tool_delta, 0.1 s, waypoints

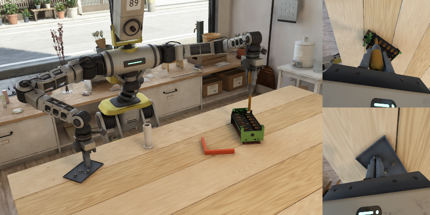R -356 745 1150, -3 100 -2, 61 0 -79, 4. L 411 514 1457, 0 100 0, 39 0 -92, 29. Base. Camera 760, -2 40 92, 100 5 0

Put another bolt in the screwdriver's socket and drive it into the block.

R500500496500500499496 L500500494500499500490 B500500500
